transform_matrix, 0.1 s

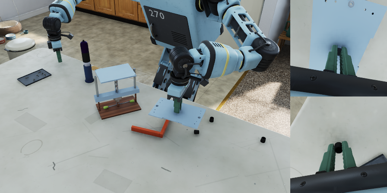R 444 -486 36, 0 0 -100, 48 88 0, 16. L 478 353 127, -1 0 -100, 96 27 -1, 8. Base. Camera 1160 797 762, -61 -54 -58, -66 75 -1
right matrix: -0.878 0.479 0.003 0.444 0.479 0.878 0.003 -0.486 -0.001 0.005 -1.000 0.036; gripper: 0.016
left matrix: -0.269 0.963 -0.008 0.478 0.963 0.269 -0.004 0.353 -0.001 -0.009 -1.000 0.127; gripper: 0.008
base: 0.000 0.000 0.000

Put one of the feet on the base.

right matrix: -0.931 0.365 0.002 0.446 0.365 0.931 0.003 -0.480 -0.001 0.004 -1.000 0.076; gripper: 0.000
left matrix: -0.117 0.993 -0.008 0.480 0.993 0.117 -0.003 0.347 -0.002 -0.009 -1.000 0.154; gripper: 0.000
